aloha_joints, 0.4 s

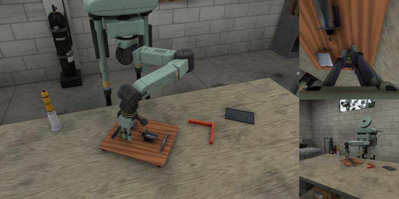R joints -43 98 90 107 73 89 -113, 663 -105 61, -16 -5 -99, 76 -65 -9, 11. Torso joints 605. Base. Camera 1392 -207 779, -78 22 -58, 28 96 -1
[-0.743, 1.711, 1.573, 1.861, 1.272, 1.552, -1.978, 0.09, 0.605, 0.000, 0.000, 0.000]

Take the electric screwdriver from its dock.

[-0.738, 1.728, 1.552, 1.863, 1.251, 1.569, -1.964, 0.09, 0.605, 0.000, 0.000, 0.000]
